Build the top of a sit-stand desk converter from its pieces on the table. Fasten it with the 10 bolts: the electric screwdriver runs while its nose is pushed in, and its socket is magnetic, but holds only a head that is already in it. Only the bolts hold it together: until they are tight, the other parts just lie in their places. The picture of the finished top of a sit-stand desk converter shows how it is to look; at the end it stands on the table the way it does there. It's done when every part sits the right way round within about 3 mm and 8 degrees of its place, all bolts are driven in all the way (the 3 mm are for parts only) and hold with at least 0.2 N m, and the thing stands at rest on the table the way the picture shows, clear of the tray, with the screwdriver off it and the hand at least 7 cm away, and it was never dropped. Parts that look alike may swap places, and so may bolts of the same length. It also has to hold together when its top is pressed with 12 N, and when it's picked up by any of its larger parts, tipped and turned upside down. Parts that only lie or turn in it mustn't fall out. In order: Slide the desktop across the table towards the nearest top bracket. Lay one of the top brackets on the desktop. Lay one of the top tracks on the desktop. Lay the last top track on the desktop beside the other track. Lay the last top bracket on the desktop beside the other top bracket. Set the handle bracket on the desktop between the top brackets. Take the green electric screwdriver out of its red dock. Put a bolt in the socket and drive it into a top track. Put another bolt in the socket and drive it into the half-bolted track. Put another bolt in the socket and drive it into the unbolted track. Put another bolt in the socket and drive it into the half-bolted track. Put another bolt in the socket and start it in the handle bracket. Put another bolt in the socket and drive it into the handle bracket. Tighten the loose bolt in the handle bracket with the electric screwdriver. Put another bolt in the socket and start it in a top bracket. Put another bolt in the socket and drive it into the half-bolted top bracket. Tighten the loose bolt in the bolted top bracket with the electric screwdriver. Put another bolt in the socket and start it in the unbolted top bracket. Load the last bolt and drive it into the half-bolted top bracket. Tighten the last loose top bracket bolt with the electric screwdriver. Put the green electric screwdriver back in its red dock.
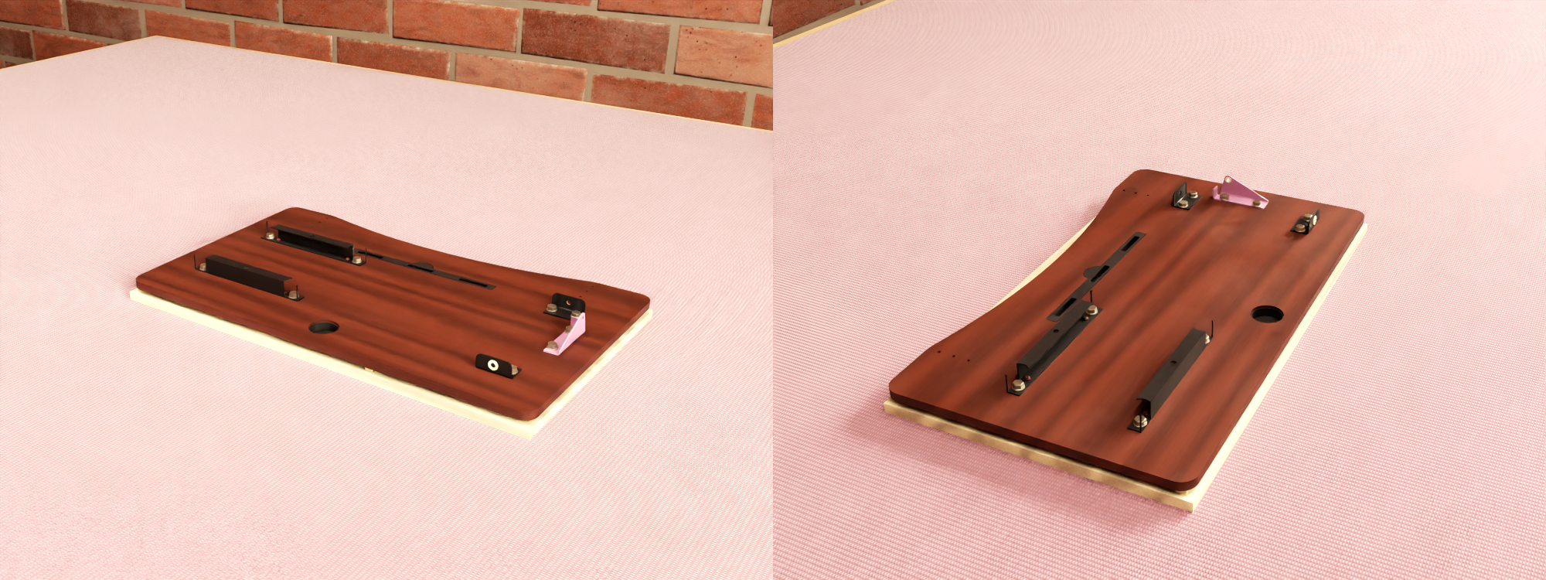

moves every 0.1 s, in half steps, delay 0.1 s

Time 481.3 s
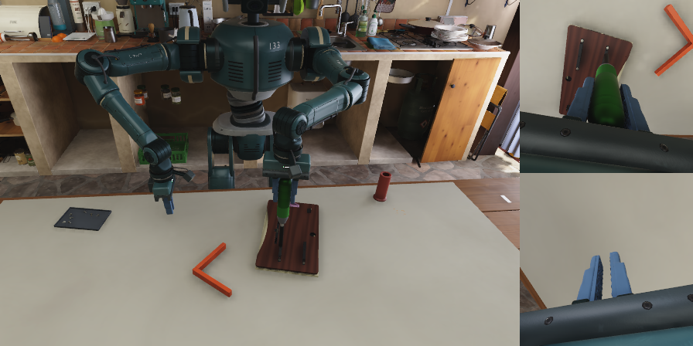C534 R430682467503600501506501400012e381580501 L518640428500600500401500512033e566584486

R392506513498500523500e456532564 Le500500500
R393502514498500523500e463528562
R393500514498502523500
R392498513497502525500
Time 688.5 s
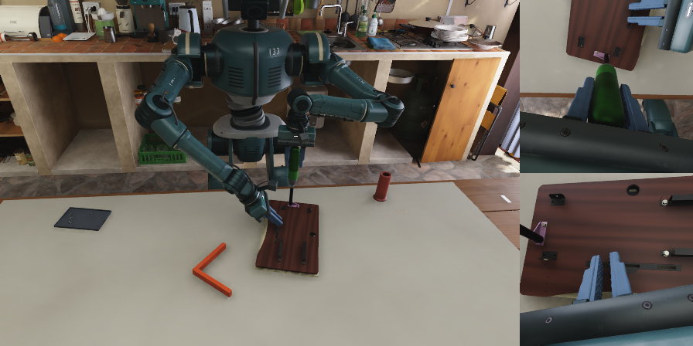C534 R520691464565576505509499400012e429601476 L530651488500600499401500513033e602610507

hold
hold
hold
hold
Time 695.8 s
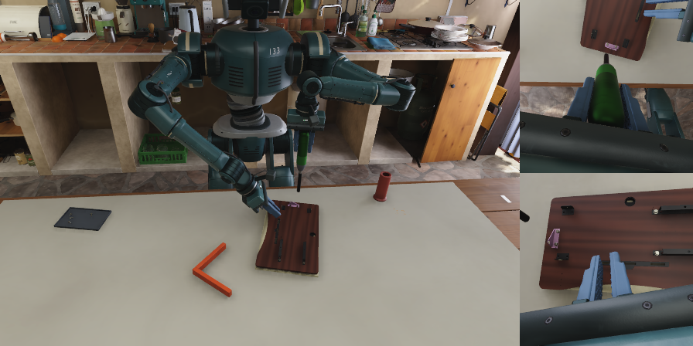C534 R515680464563577505503504400012e422589476 L537639492500600500401500513033e609598509

R397504509526532512500
R395506508525534513500
R398504508527536514500
R399504506527536514500e436482530
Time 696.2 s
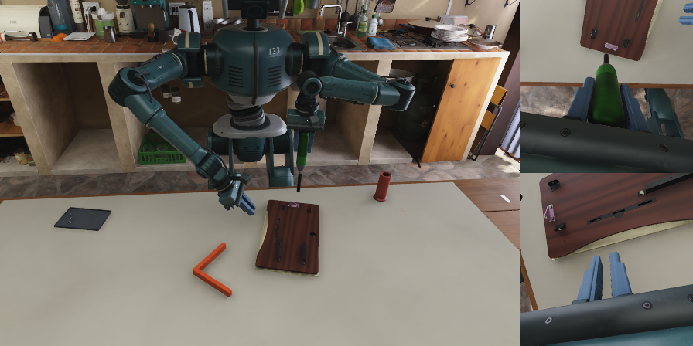C534 R496681466559581505481519404012e412584480 L537639492500600500401500513033e609598509

R399508506525536513500e429498537 Le503492500
R398508505522536514500e423508545
R398504505522536514500e421512551
R396504507524536515500e422516560
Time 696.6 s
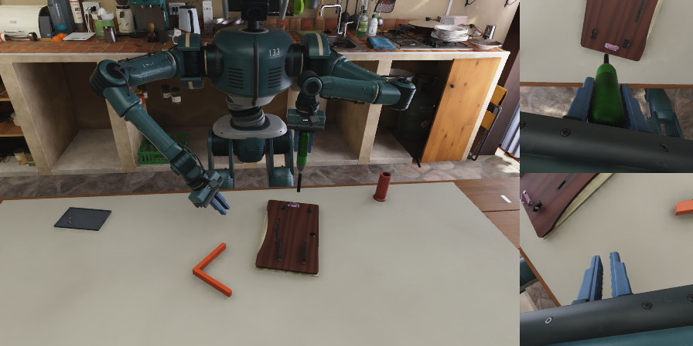C534 R474682467552585505454533418012e397582487 L537639492500600500401500512033e609597509

R396500504522538514500e427516563
R400504504522538514500e434524568
R401502500519538514500e443522565
R398506505519538514500e448526568 Le500500500
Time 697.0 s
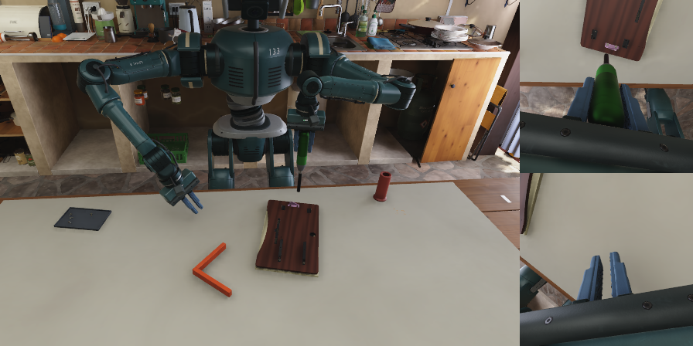C534 R449683468544589506428540444012e378588505 L537639492500600500401500513033e609598509

R393498504517538515500e453518572
R391500507517540515500
R395502505517540515500
R398500505517540515500
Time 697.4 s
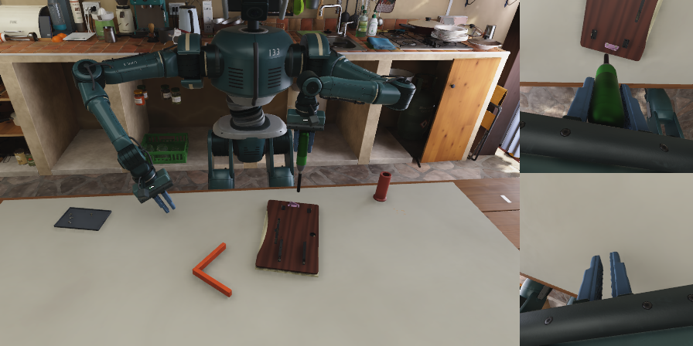C534 R426682469537593506411537473012e369590519 L537639492500600500401500513033e609597509

R398500508517540515500
R396502507514540515500
R398504505514540515500
R399504506512540514500
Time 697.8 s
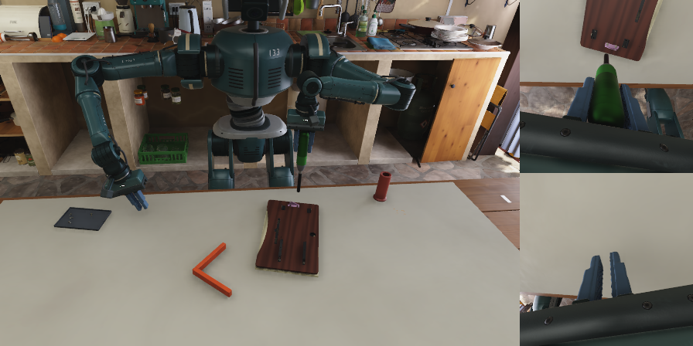C534 R407683471530595507405530501012e366590526 L537639492500600500401500513033e609597509

R396504507511542515500
R392504506511542515500
R393504504511542515500
R397502502509542514500
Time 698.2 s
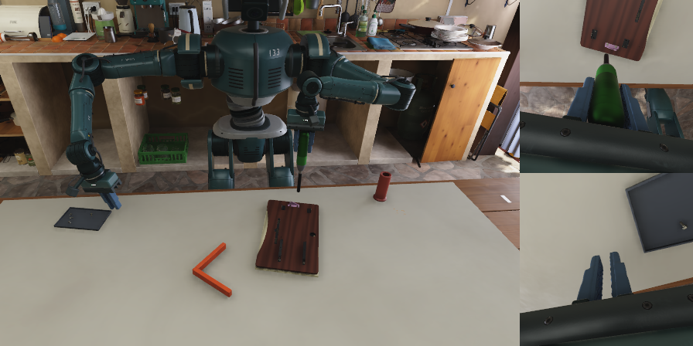C534 R384683472522597507407519532012e365590532 L537639492500600500401500512033e609597509

R397500502508542516500
R395500505508542516500
R401504507507540515496
R422518505505530511500
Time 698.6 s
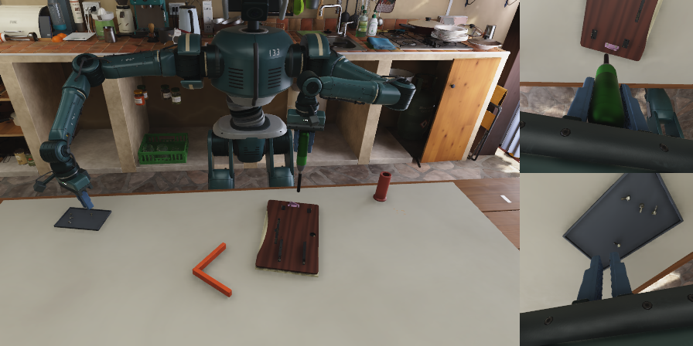C534 R362684473515599508421507561012e365591532 L537639492500600500401500513033e609597509

R446532500501520508500
R473536500501510506500
R492530501
R500516500
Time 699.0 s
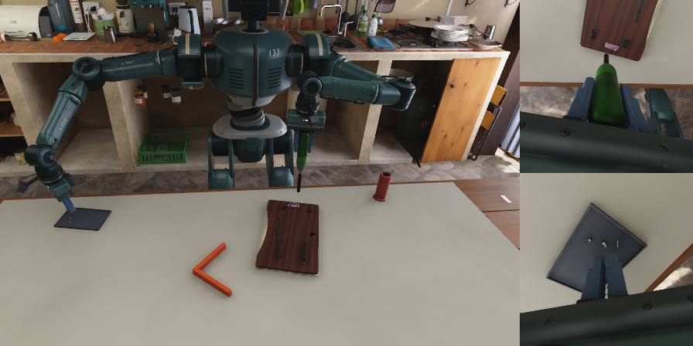C534 R349689474510599509432501573005e366593528 L537639492500600500401500513033e609597509

R500506500
hold
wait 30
R500502500
R503506500
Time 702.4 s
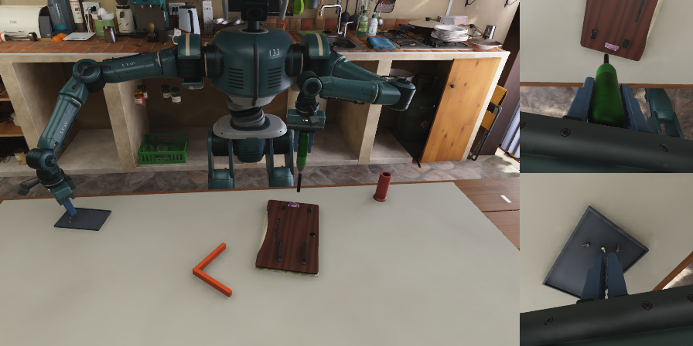C534 R349691474510599509432500573005e366593526 L537639492500600500401500513033e609597509

R504510501500498500500
R503510502
R500510503
R499510502500498500500
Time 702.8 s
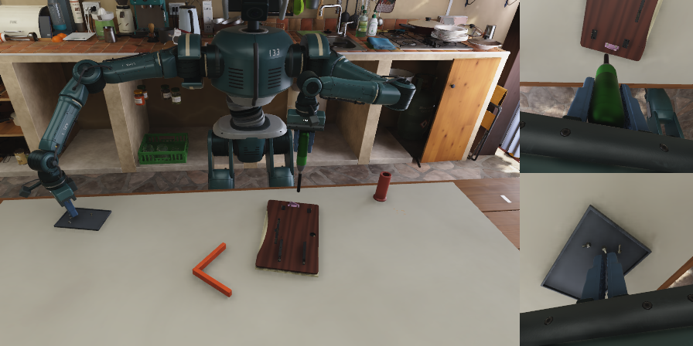C534 R350693474510599509431500572005e367594526 L537639492500600500401500513033e609597509

R500508500
R500506500
R498506499
R498506499
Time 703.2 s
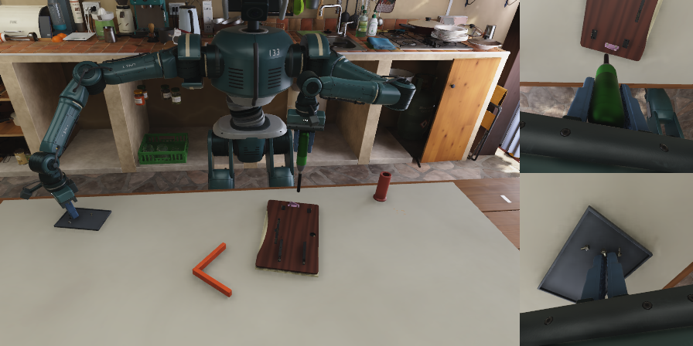C534 R350695474510599509431500572005e367595525 L537639492500600500401500513033e609597509

R501506498
R500500500
hold
hold
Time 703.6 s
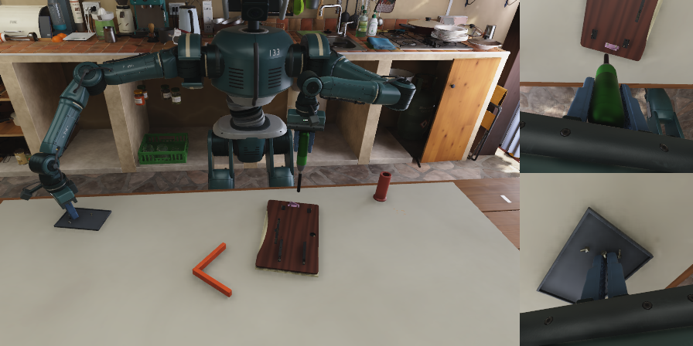C534 R350695474510599509430500572005e367595524 L537639492500600500401500513033e609597509

hold
hold
hold
R500500500500500500495
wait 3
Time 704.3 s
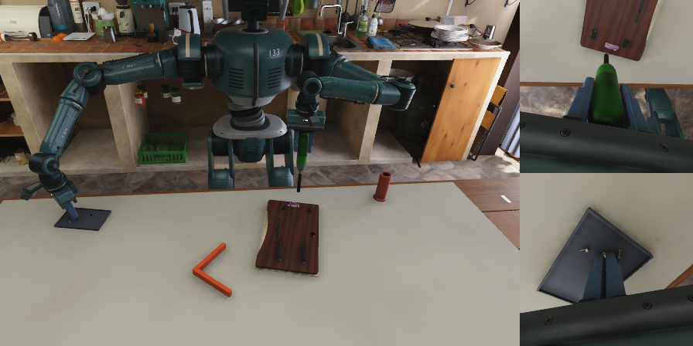C534 R350695474510599509430500572002e367595524 L537639492500600500401500513033e609597509

hold
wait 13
R500490500 L491496496
R502474501 L475490490
R513462499501492496500 L454484479
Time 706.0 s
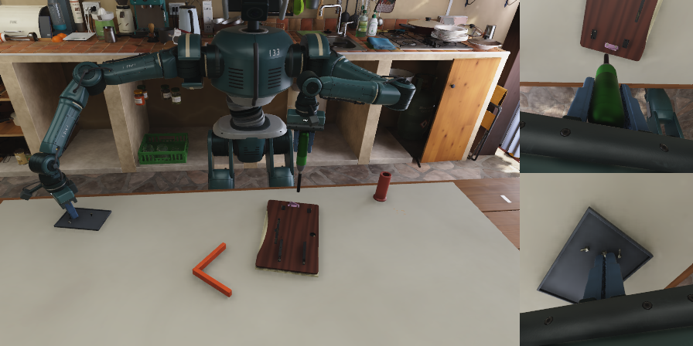C534 R350694474510599509430500572002e367595525 L536639492500600500401500512033e608597508

R532458496498482489500 L435478468e442476448
R557466492494466481500 L422476461e429462444
R584482489493450473500 L416476456
R600494488489442467500 L410476457
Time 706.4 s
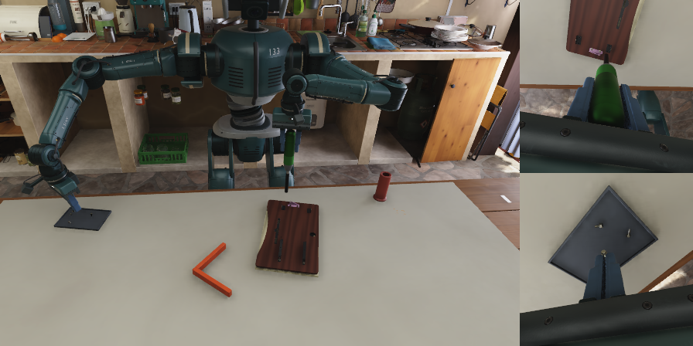C534 R356686473516598508422507562002e365591529 L523635485501600500401501513033e596593498

R603498491485440467500 L411476460
R602498492480442466500 L412476461
R601498489477442466500 L413478459
R603498488476444465500 L414478458
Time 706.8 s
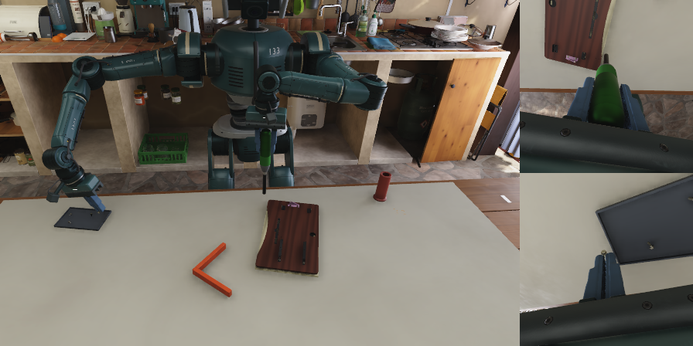C534 R381685470537593509408535515002e366592527 L502630476501600500401501513033e572588487

R603498483473446466500 L413476457
R602498485470446466500 L413476459
R601498489465448467500 L416478459
R600496491463450466500 L431496465
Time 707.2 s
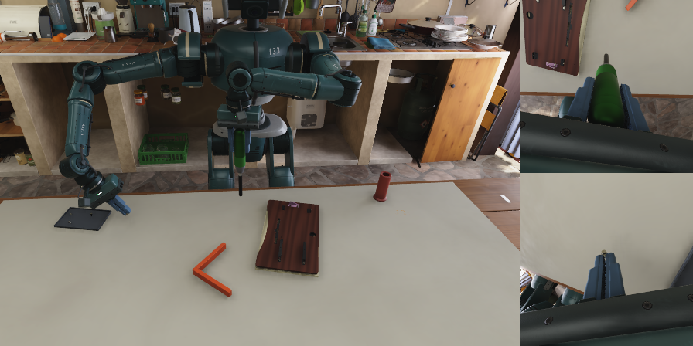C534 R400685467553584509419553476002e368595523 L486626468501600500401501512033e557585485

R600492488460452466500 L458524480
R598492487459454468500 L483540493
R601494487457456467500e517522470 L497534498
R603494488453458466500 L500520500
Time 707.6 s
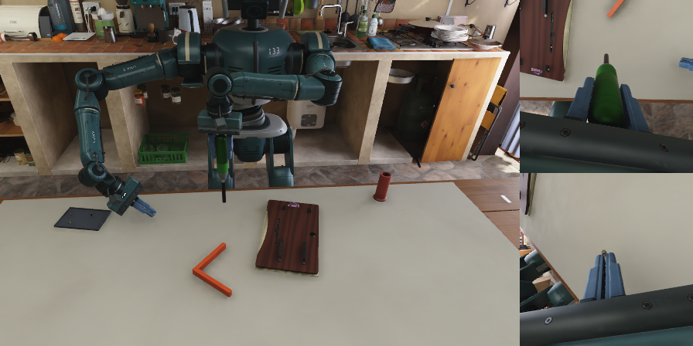C534 R422684465569572509449556435002e370599519 L476630463501600500401501512033e546586485

R601492489450460466500
R602490492450464466500 L500498500
R601492489447466467500
R598494487449470468500
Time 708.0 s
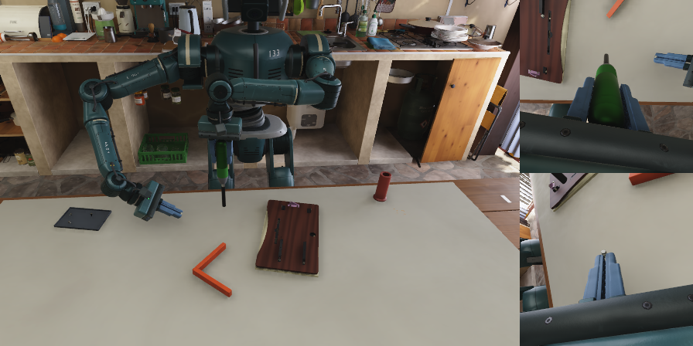C534 R447682462583555508488532406002e376608512 L475633463500600500401500513033e546588485

R598496487452474470500
R591498494464482479500
R579498500478492489500e527522480
R564498504491498496500
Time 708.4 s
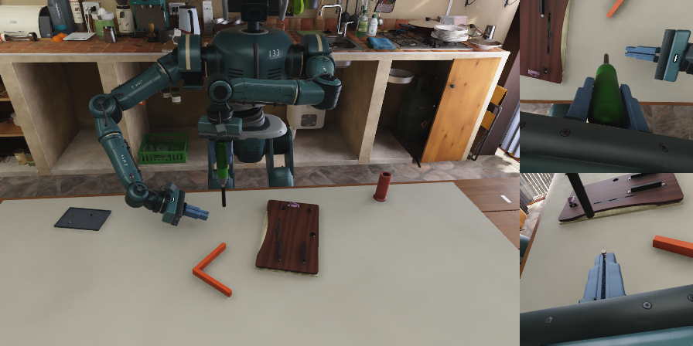C534 R467682460591541508508502400002e383617507 L475633463500600500401500513033e546588485

R545500506
R525502506
R510500503500500500500
hold
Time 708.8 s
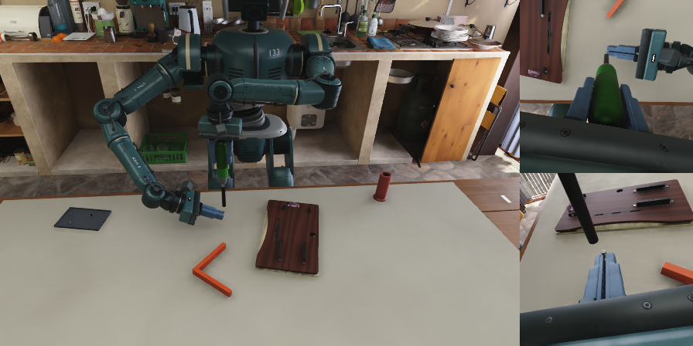C534 R475682461591540507508500400002e385618505 L475633463500600500401500513033e546588485

hold
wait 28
L500500500
L501502498
L501504496
